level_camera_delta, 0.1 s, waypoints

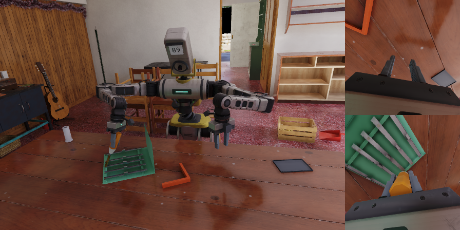R -324 524 972, -19 96 -20, -23 -24 -94, 33. L 192 507 880, 1 100 0, 88 -1 48, 40. Base. Camera 1417, -2 37 93, 100 6 0

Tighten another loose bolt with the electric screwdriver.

R506496502500500501490 L499499500500500501500 B500500500
